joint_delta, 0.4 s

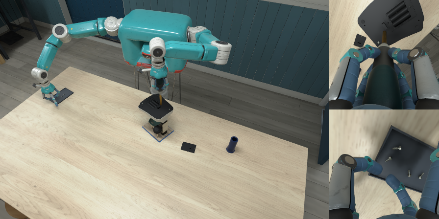R joints 55 80 -89 65 -71 56 28, 415 -627 32, 0 0 -100, -79 61 0, 12, tips 0 -13 111, 94 0 111, 0 13 111, -92 0 112. L joints 98 52 -67 97 -73 101 -42, 444 162 362, 0 1 -100, -34 -94 -1, 22, tips 0 17 123, 16 0 123, 0 -19 122, -18 0 122. Torso joints 451. Base. Camera 1212 430 1079, -64 -21 -74, -29 96 -1

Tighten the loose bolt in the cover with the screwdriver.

R500500500500500500500501t500500500i503500497m500500500r496500496 L538369489424491492558485t501479487i469492478m500533477r529492482 B500500500
